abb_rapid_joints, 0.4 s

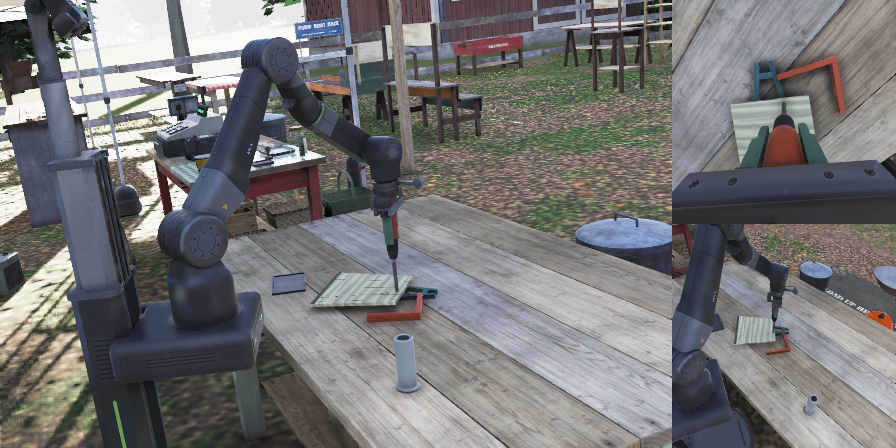R joints -39 44 83 0 53 60, 502 280 174, 0 0 -100, -36 -93 0, 36. Torso joints 491. Base. Camera 412 -1543 740, -3 96 -27, 99 -1 -11
MoveAbsJ [-39.3,44.0,83.3,0.0,52.8,60.0], vmax, fine, tool0;
g_MoveTo 36.3;
Set_torso [491.3];
Set_base [0.0,0.0,0.0];

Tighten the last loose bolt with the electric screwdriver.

MoveAbsJ [-39.4,44.4,83.3,0.0,52.3,60.1], vmax, fine, tool0;
g_MoveTo 0.0;
Set_base [0.0,-0.1,0.0];
